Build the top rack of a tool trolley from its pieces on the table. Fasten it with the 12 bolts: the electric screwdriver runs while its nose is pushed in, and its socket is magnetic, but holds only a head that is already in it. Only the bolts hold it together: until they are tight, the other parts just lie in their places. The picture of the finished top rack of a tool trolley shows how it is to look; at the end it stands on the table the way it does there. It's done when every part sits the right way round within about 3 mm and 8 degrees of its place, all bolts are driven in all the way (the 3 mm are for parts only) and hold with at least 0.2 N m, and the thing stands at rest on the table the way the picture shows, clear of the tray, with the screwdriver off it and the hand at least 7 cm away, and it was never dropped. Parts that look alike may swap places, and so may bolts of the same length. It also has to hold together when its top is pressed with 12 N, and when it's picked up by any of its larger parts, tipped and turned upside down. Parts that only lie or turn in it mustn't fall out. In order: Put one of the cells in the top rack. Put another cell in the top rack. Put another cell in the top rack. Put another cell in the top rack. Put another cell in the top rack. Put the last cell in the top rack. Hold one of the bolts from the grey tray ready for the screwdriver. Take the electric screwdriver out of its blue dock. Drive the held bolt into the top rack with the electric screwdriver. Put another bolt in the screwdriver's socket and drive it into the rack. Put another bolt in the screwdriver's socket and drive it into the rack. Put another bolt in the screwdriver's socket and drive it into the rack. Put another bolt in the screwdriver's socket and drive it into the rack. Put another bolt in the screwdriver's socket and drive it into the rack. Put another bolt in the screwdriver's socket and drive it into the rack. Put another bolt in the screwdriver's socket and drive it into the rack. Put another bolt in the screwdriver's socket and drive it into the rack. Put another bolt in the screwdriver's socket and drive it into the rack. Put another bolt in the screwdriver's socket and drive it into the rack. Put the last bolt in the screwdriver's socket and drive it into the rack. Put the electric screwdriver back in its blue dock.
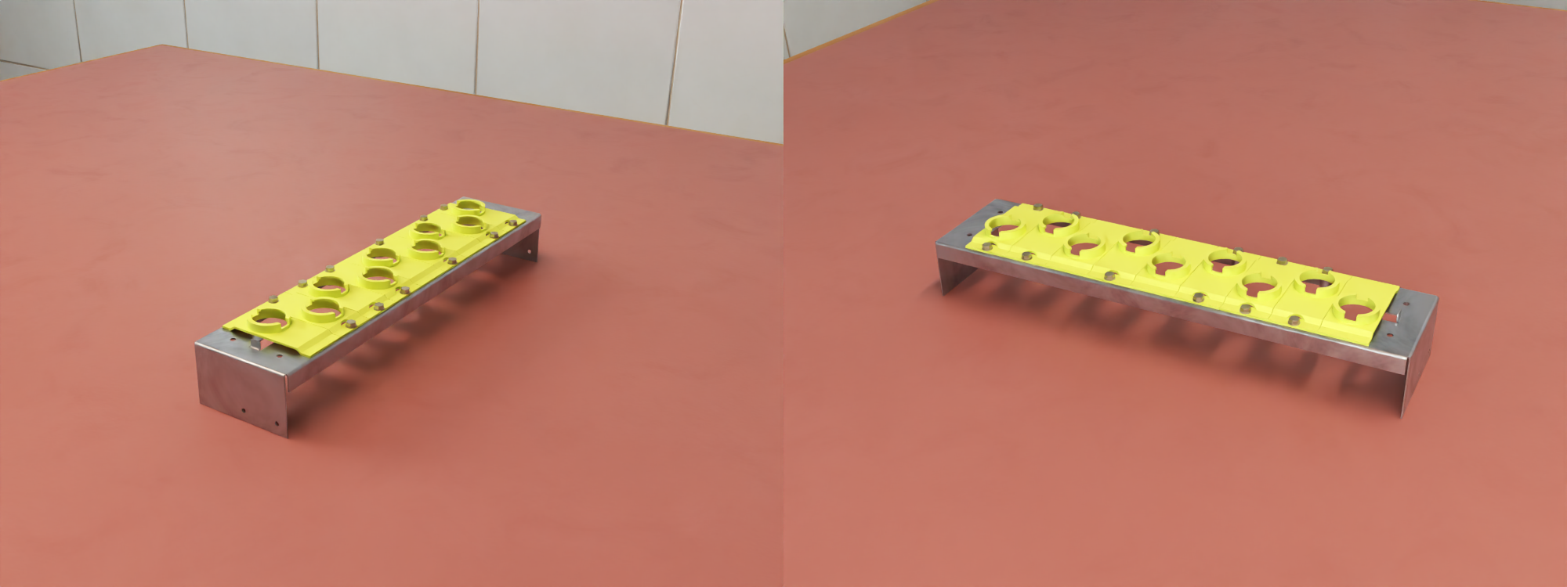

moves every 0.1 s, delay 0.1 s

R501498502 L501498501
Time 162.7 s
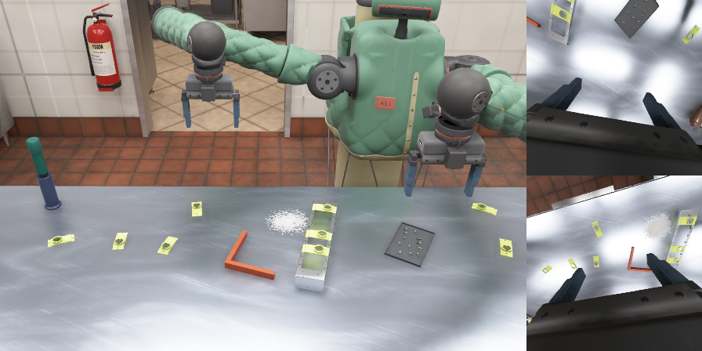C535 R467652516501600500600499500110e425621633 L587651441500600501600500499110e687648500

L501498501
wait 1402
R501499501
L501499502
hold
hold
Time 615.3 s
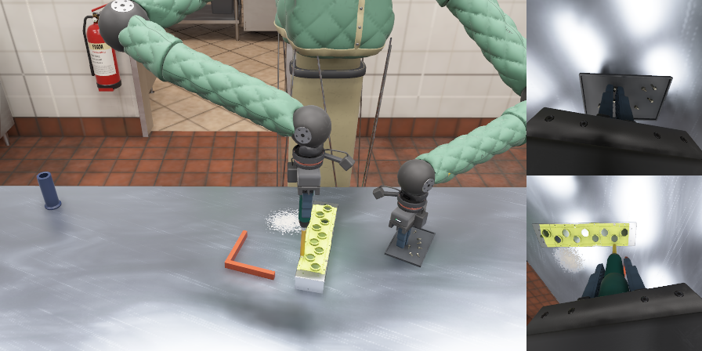C535 R523681465501600499499499400035e418589527 L592726487499600500566500575007e696650557

hold
R500497500
R501497500 L500498501
R501498501
R501499501499500500500
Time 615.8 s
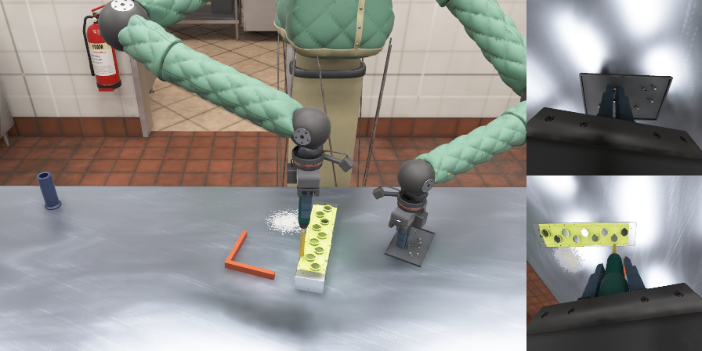C535 R523681464500600499499499400035e419589527 L592726487499600500566500575007e696650557

R500500502
R499500501
R499500501
R500499501
hold
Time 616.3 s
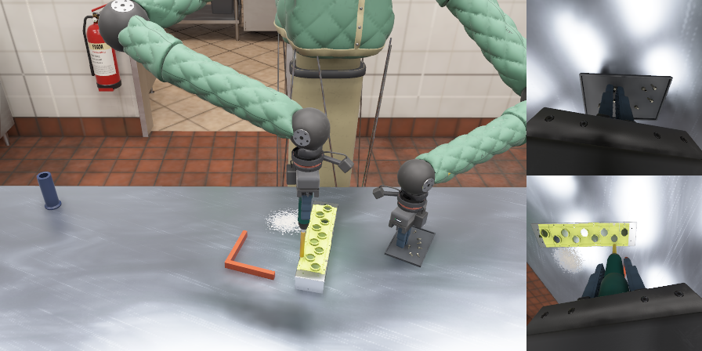C535 R523682465501600499499499400035e419589527 L592726487499600500566500575007e696650557

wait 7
R500500501
R500502501 L499498501
R500503501 L498498502
R500503501 L497499503
R500503501 L497499503
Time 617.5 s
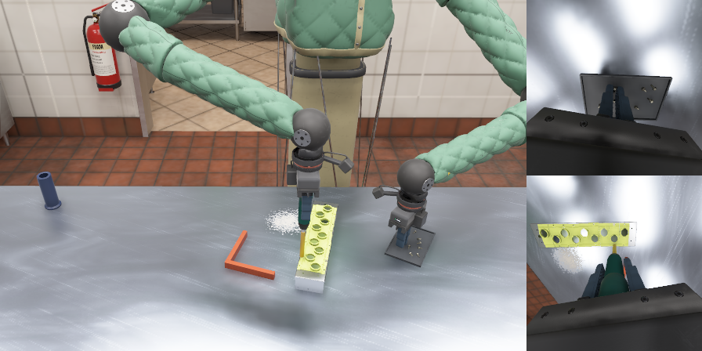C535 R523682465500600499499499400035e419590527 L591726487499600500566500575007e695650556

L498499502
L499499501500500500504
hold
hold
hold
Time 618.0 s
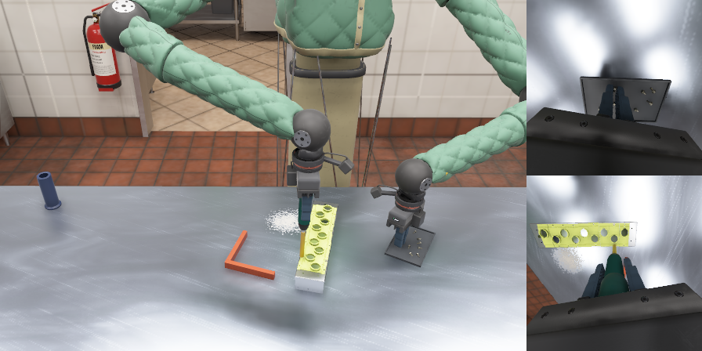C535 R523683465500600499499499400035e419590527 L590726487499600500566500575011e695651556

R500502501
hold
R501502501
hold
hold
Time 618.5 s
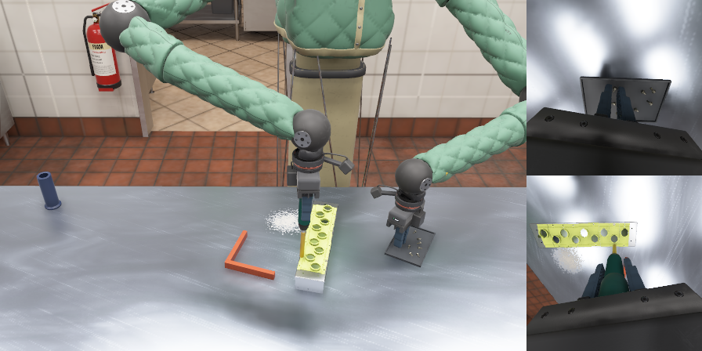C535 R523683465500600499499499400035e419590527 L590726487499600500566500575011e695651556

R500502501
hold
R500502501
R500502501
hold
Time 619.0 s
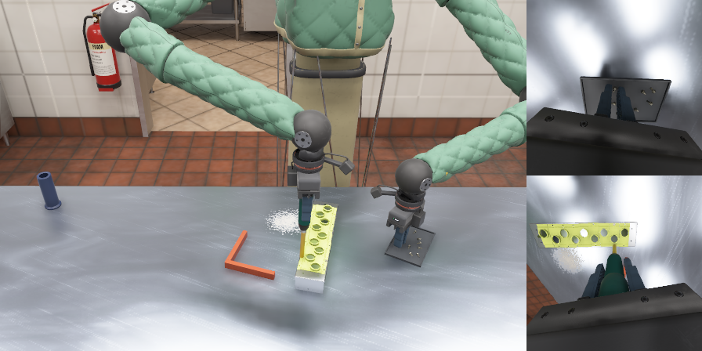C535 R523683465500600499499499400035e419590527 L590726487499600500566500575011e695651556

R500502501
hold
hold
R500502501
hold
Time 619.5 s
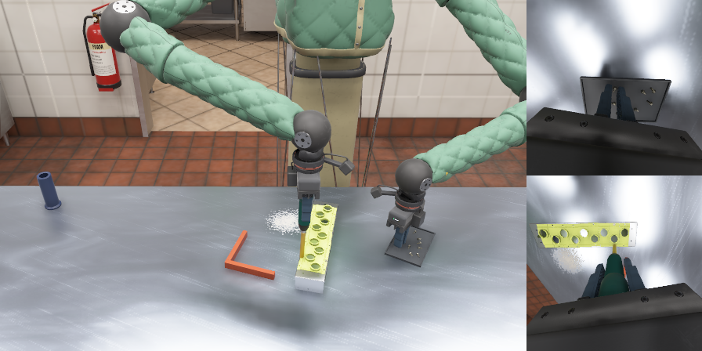C535 R523683465500600499499499400035e419590527 L590726487499600500566500575011e695651556

hold
R500502501
hold
hold
hold
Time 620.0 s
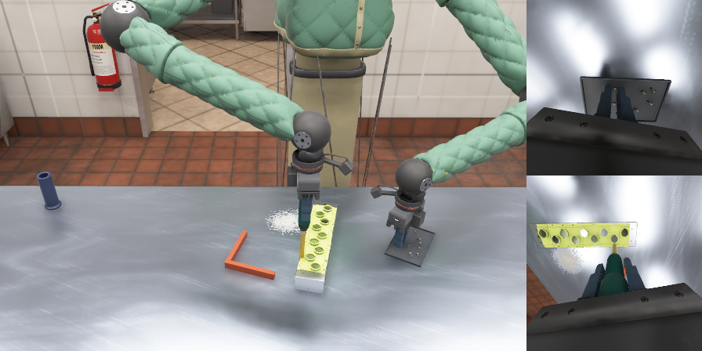C535 R523683465500600499499499400035e419590527 L590726487499600500566500575011e695651556

hold
hold
R500502500
hold
hold
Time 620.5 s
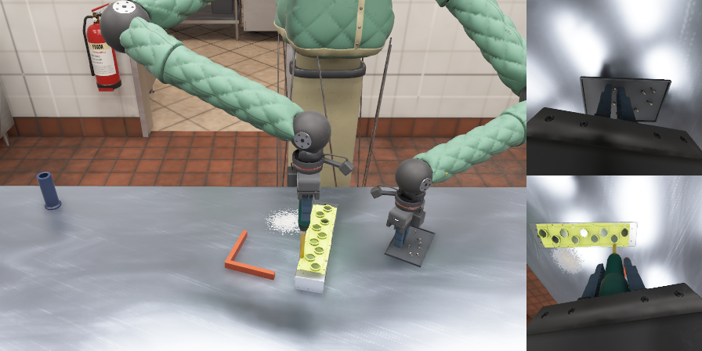C535 R523683464500600499499499400034e419590527 L590726487499600500566500575011e695651556

hold
hold
hold
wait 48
R500501501 L501499501
L502499500
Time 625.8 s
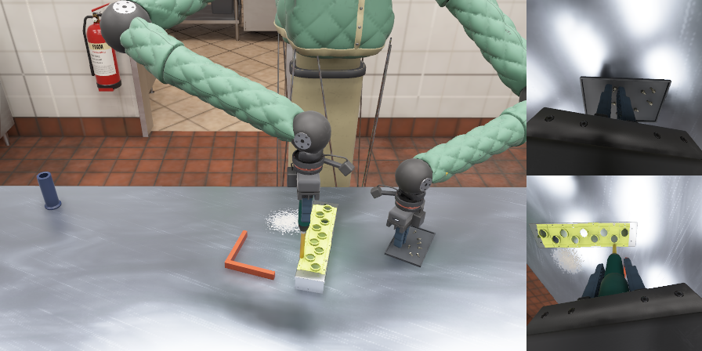C535 R523683464500600499499499400034e420590527 L590726487499600500566500575011e695651556

R501500504497500500500 L503499499500501500500
R502499506494500501500 L503499497
R503499510492500502500
R503500513490500502500 L502499499499501500490
R504501516487500502500
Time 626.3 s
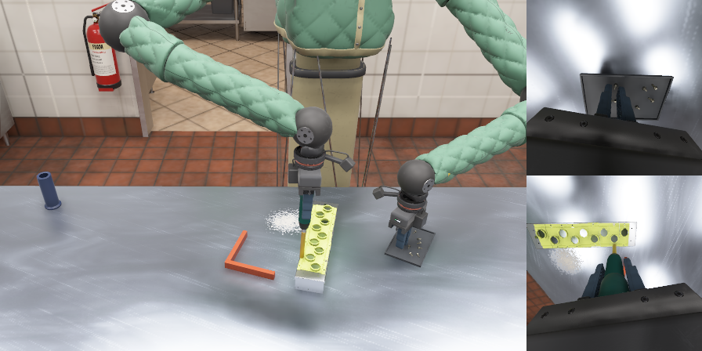C535 R524683467498600491499491400034e418590528 L592726486499600500567500574011e695650556

R504502518487500503500 L501499501500500500500
R504503518486500503500
R503504518487500503500
R503503518488500502500
R504502516490500502500e503506499
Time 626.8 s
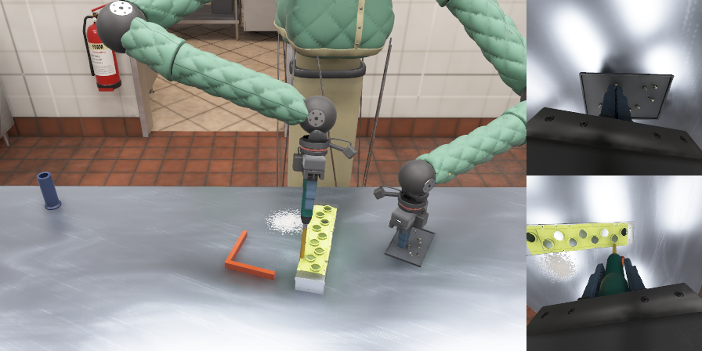C535 R526684475492594466500466406034e416592530 L592726486499600500567500574002e696650556

R503499513494500501500
R503496509496500501500
R501493505 L500499501
R501490503
R500490501
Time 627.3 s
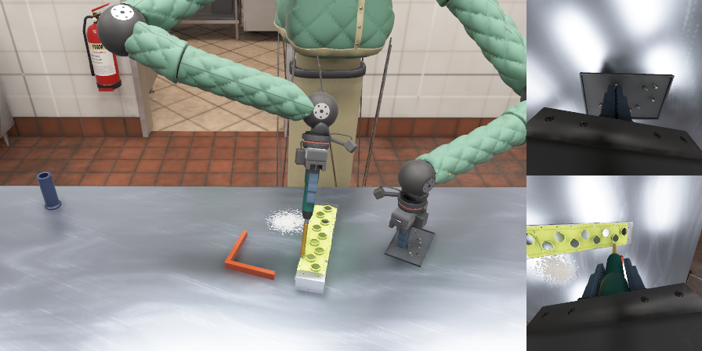C535 R527684479491590458501457409034e416593530 L592726486499600500567500574002e695650556

R500492501
hold
R500497501
hold
hold
hold
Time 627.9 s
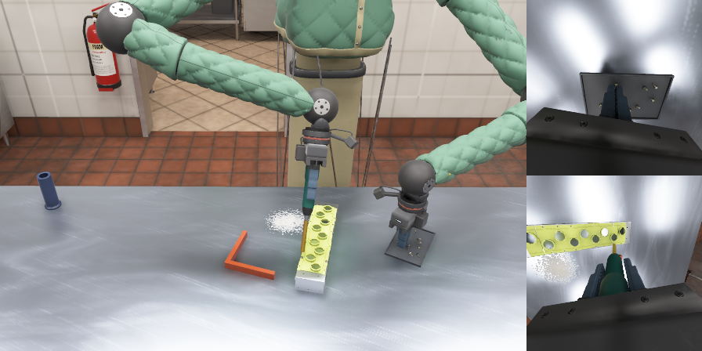C535 R527682479491590458501457409034e416592530 L592726486499600500567500574002e695650556

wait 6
R501496501501500498500 L500498501
R502494502502501496500 L499496501
R504489502503502492500 L498490500500498501500
R506486503505503488500 L495484500500496504500
R507483502507504484500 L491478499500491509500e502500501
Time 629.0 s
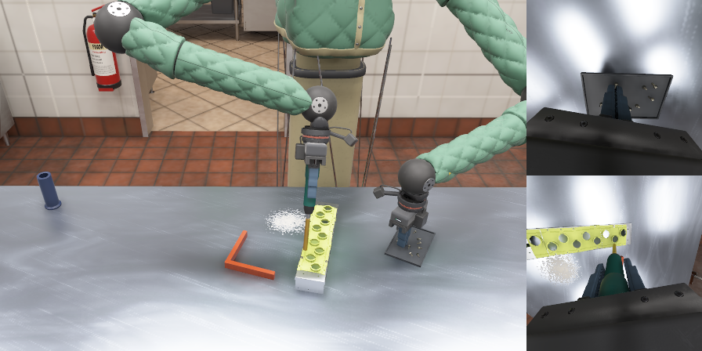C535 R528680480497592461496461408034e412592533 L591724486498600500566501575002e696650557

R508482502508505481500 L485474498501485514500
R509482502509506480500e486501513 L478470497504479519500
R509484502510506481500 L473469496506475523500
R510487502510505481500 L471470495508474525500
R510488502511505481500 L471471494510474525500
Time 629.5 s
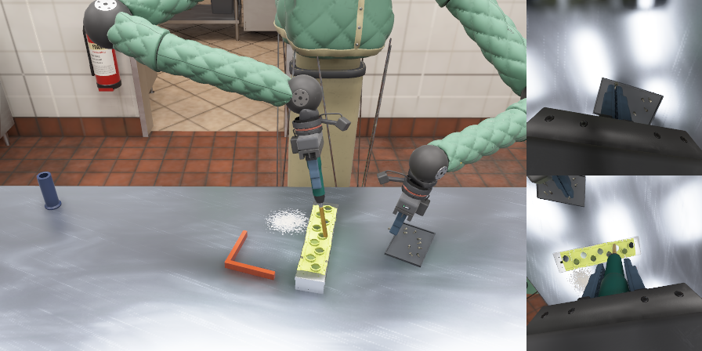C535 R533672480524594475477481405034e404592540 L581710484468595501536511593002e698654563

R510490502511505481500 L474475495511478522500e490515511
R510491502512506481500 L477478495510482519500
R511494503512505482500 L484484497507488513500
R511494502512505483500 L491490499505493509500
R510496502511504485500 L497495500502497504500
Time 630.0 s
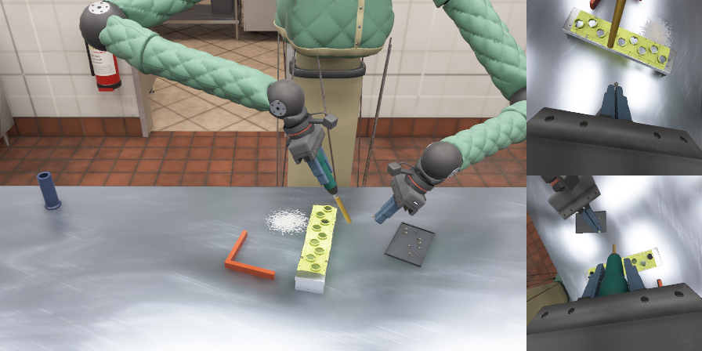C535 R538669481552585490467510406034e400597546 L570700481440580500502501600002e695660569

R509497502509503488500
R506498502506502492500 L500498501500500500500
R504498503504501495500
L501499501
R502498501500500499500
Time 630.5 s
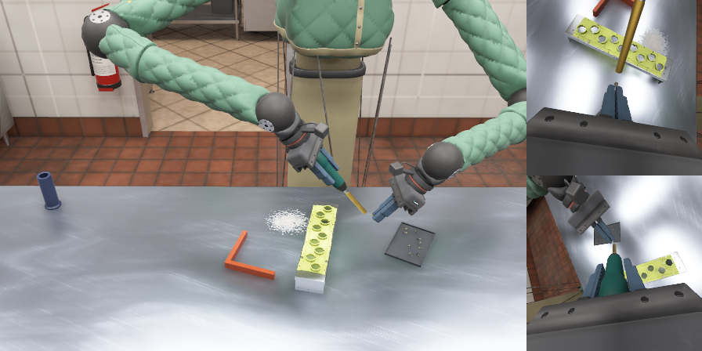C535 R541668482565576498466527410034e400602548 L569699481438578501501500600002e695660569

R501498501
hold
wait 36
R502499501
R504500501
R507502501
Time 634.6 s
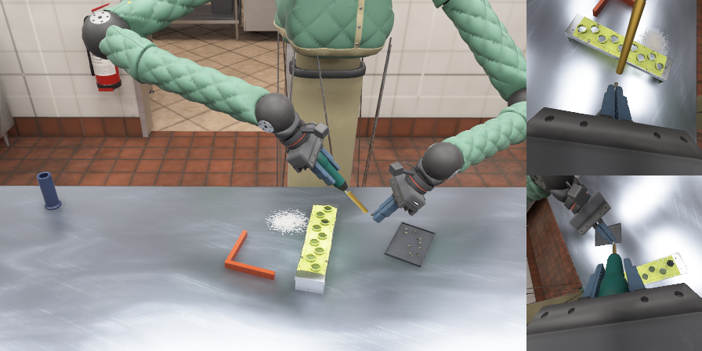C535 R541668482565576498466527410034e400602548 L570700481438578501501500600002e695660569

R508503501
R508504502
R507503502 L501498501
R506502502e508502492
R505502501
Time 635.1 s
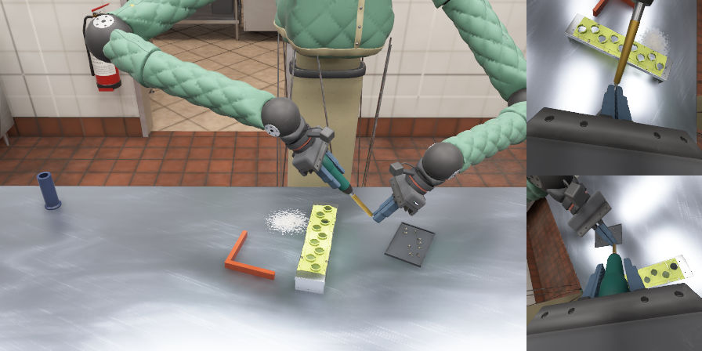C535 R545671482565576498466527410034e403603546 L570700481438579501501500600002e695660569

R506503501
R505503502
R504502502
R503502502
hold
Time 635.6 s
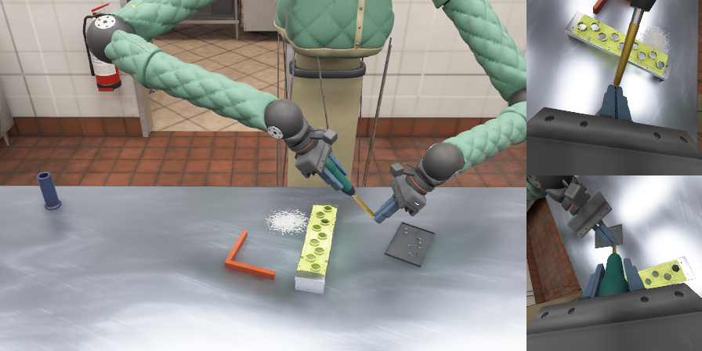C535 R546672481565576498466527410034e404604545 L570700481439579501501500600002e695660569

R501499501499499500500
R500498501494494500500
R500498502486484500500
R501499502478475500500
R501500502472469500500
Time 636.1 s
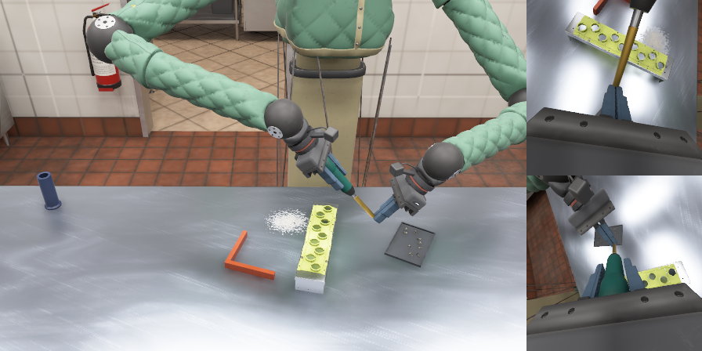C535 R546672482565576498476518405034e403604545 L570700481438579501501500600001e695660569

R501500502470467500500
R500499502473470500500e503504498
R500497502479476500500
R499497501489488500500
R500496501495495500500
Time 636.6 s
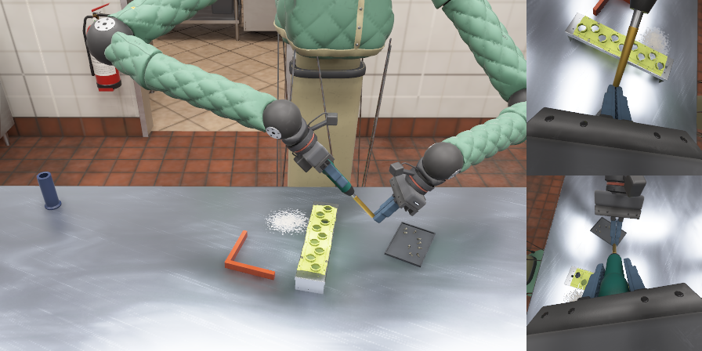C535 R546672482566575498526475407034e403605546 L570700481438579501501500600001e695661569

R500497501
R500497501
hold
hold
hold
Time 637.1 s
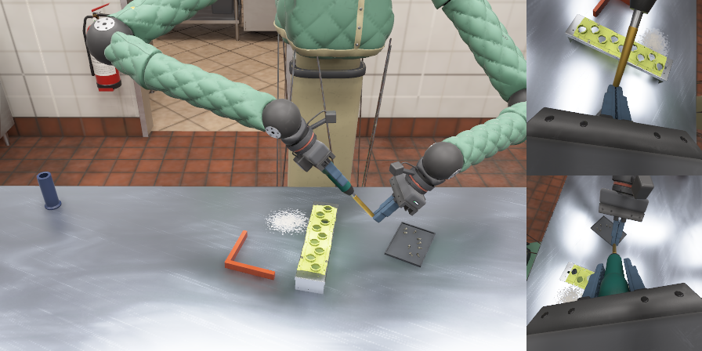C535 R545671482566575498530471409034e402605546 L570699481438578501501500600001e695661569

hold
hold
hold
hold
hold
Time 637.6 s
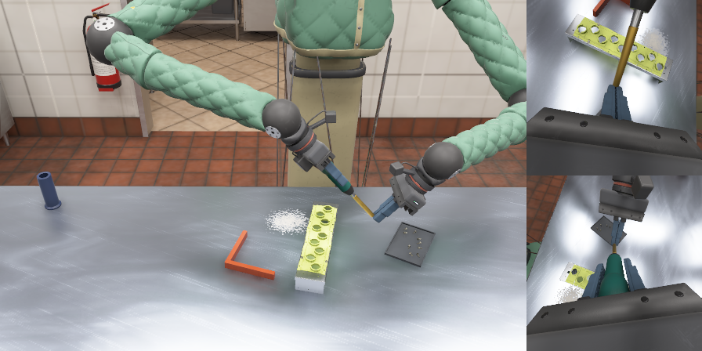C535 R545671482566575498530471409034e402605546 L570699481438578501501500600001e695661569

hold
hold
hold
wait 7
L500499501500500500515
L500499501500500500508
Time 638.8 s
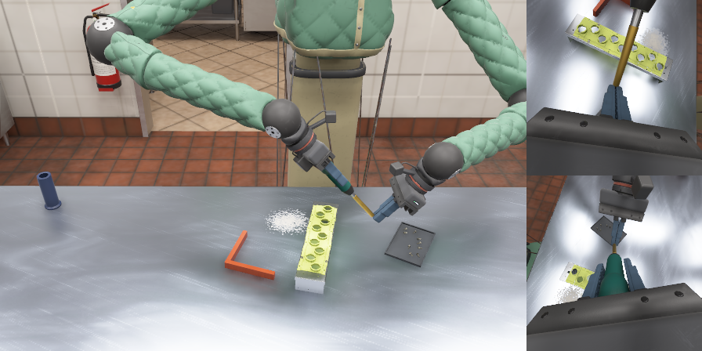C535 R545671482566575498530471409034e402605546 L570699481438578501501500600001e695661569

hold
hold
hold
hold
L501498501
R499496501 L503497502
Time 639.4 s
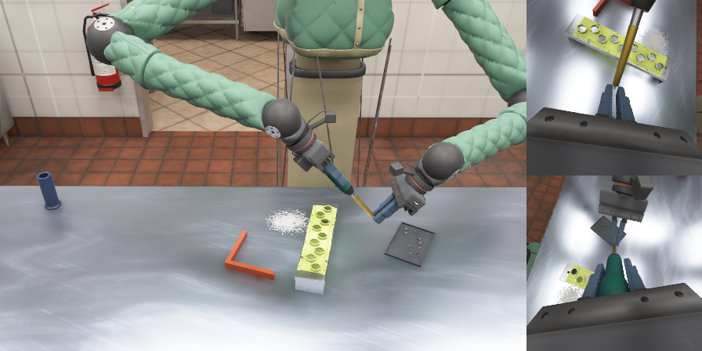C535 R545671482566575498530471409034e402605546 L570700481438578501501500600009e695661569

R497494501500501501500 L506497502
R495493498501501502500 L510498502
R494493495502502505500 L516501502500500498500
R493493489504504509500 L525508502500500493500
R493494484504506512500 L533516502499500486500
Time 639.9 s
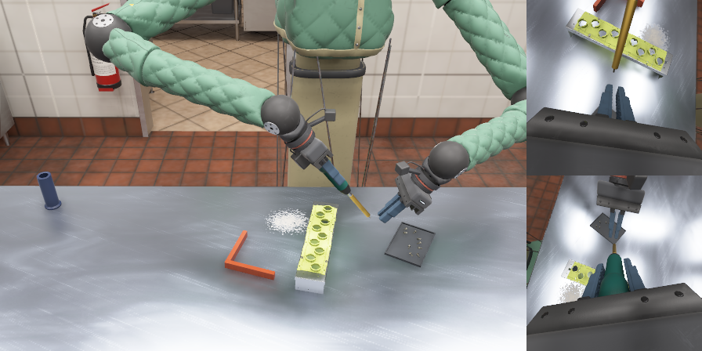C535 R543669480562578498529474408034e402603546 L575700482439580501501500600009e698660570

R494495478505508515500 L542525502499501478500
R494498476505509517500 L544530502499501473505e504483486
R495499476505510518500 L545531502500501470500
R494500475504511519500 L541529502500501471500
R495502476504511519500 L532526503500501476497
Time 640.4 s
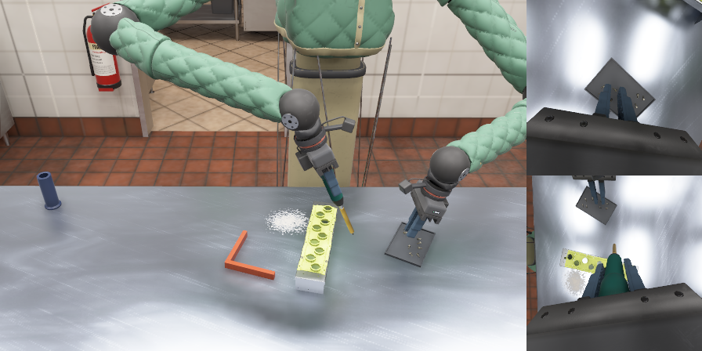C535 R539669468538593498519490402034e411594535 L596714482477597500502500600014e702652567

R496503477503510518500 L522519503499501483500
R497507478502510517500 L512512503499500490500
R498509480501510516500e537492474 L505506502500500495500
R498511484501508514500
R498509489500506510500 L500499501
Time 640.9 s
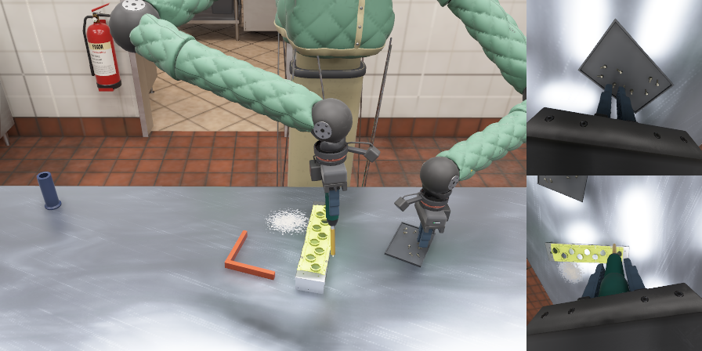C535 R538674455506600499502499400034e429587520 L604722483499600500503500600011e700651564

R497508495
R498504499500501502500
R498501501
hold
hold
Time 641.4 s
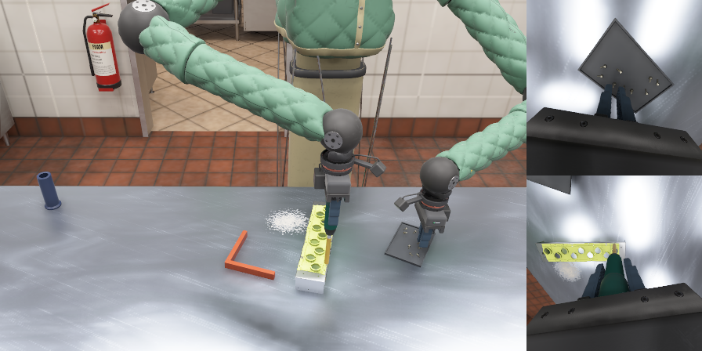C535 R537677454500600499499499400034e432587518 L604722483499600500503500600011e701651564

hold
hold
hold
hold
hold
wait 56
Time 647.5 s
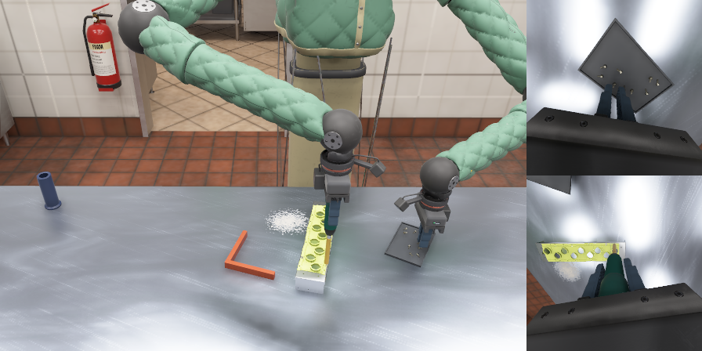C535 R537677454500600499499499400034e432587518 L604722483499600500503500600011e701651564

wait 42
R499499501 L499499500
R498501500 L497501500500499500500
R497503500 L495503500500498500500
R497504501 L493505501
R498504501 L494505501499499500500
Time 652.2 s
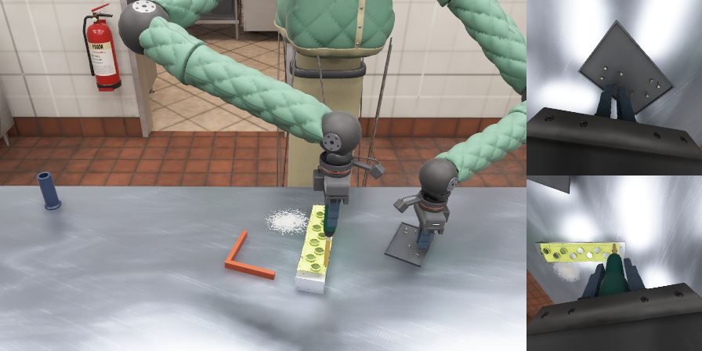C535 R536679453500600499499499400034e432588518 L603724482499600500501500600011e699653563

R498503500 L496504501499499500500
R499501500 L499503501
R500499500 L500501501500500500497
R501498500 L500500501
R501498501
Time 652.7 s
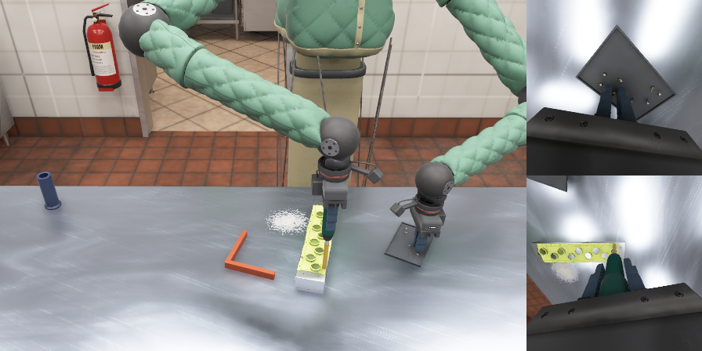C535 R536681453500600499499499400034e433589518 L601726483499600500501500600011e698654564

R501498503
R500498504
R498498503
hold
R498498500
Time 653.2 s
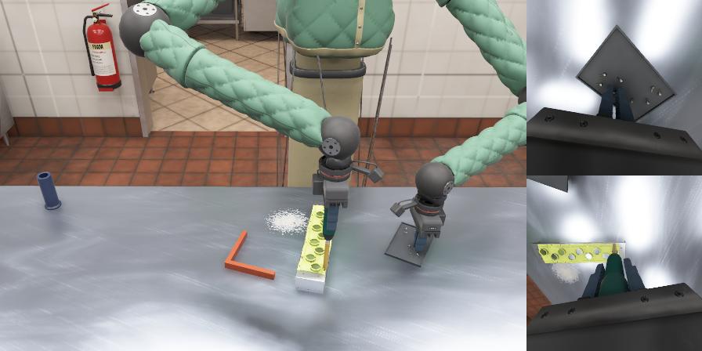C535 R536681454501600499499499400034e432589518 L601726482499600500501500600007e698654564

R499498499
hold
hold
R501498501499500500500
hold
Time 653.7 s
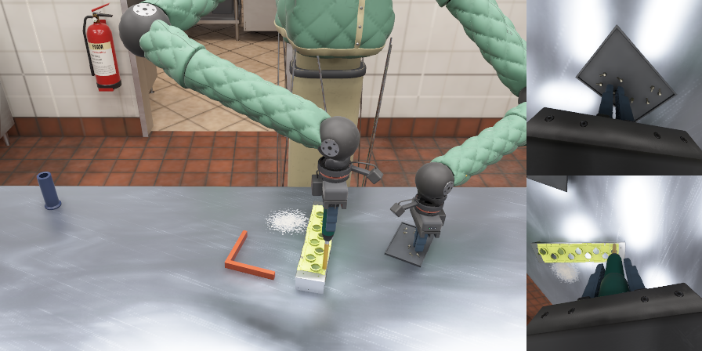C535 R536681453501600499499499400034e433589518 L601726482499600500501500600007e698654564

R500498502
R500499502
hold
hold
hold
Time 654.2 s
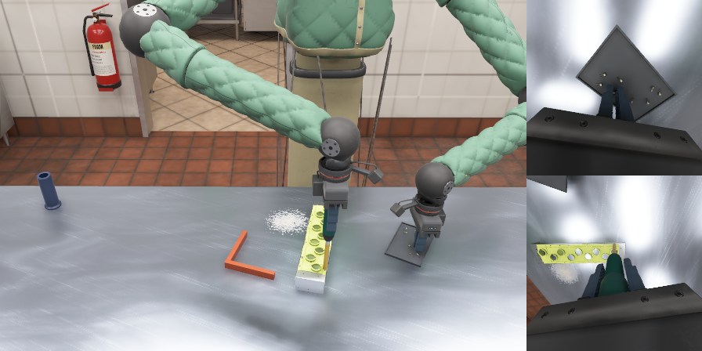C535 R536681453501600499499499400034e433590518 L601726482499600500501500600007e698654564

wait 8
R500498502
R500499503 L500497501
R499500502 L499495501
L497493501500502500500
L492494501500505500500e493498489
R499498500 L487495501500508500500
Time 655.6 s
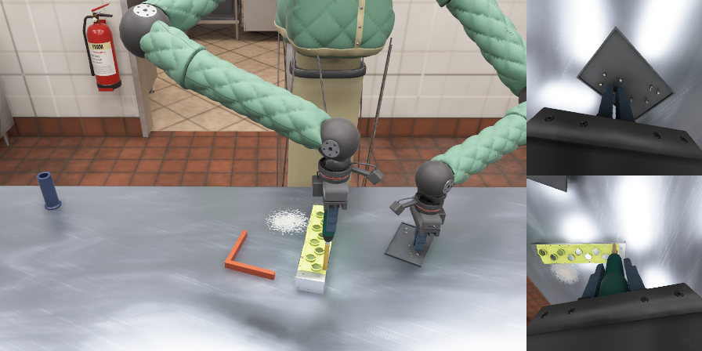C535 R536682454501600499499499400034e433590518 L601725483499600500503500600007e698653563

L483497501500510499500
R500498500 L482498502500512500500
R500498502 L480499502500513500500
L481499502500513500500
L482499502500511500500
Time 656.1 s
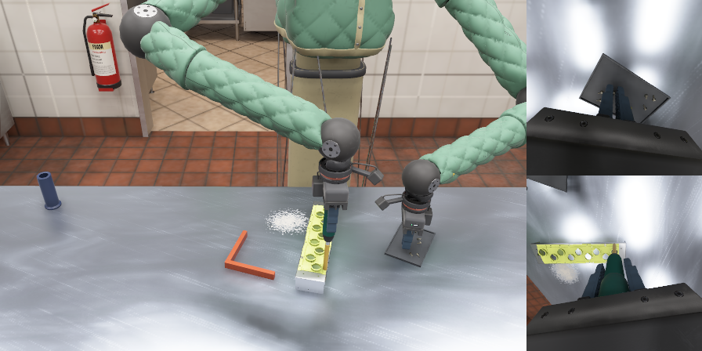C535 R536682454500600499499499400034e433590518 L591724483499600500524500597007e693653557

R499498502 L485500502500510500500
L489502501500507500500
R500498501 L495503500
L499503501
R500499501 L500502502
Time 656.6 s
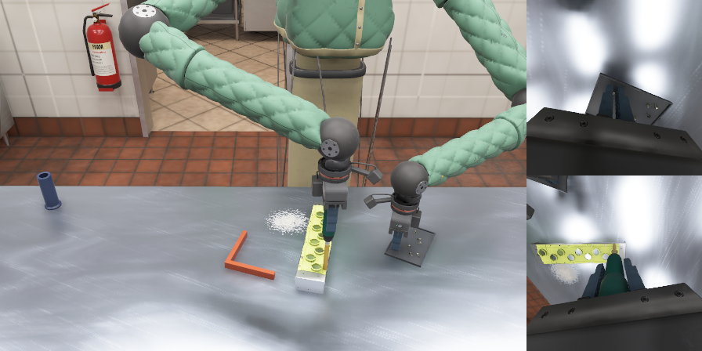C535 R536682454501600499499499400034e433590518 L587726483499600500534500594007e690654555

R500499501 L500501501500500500504
hold
L500500501
hold
hold
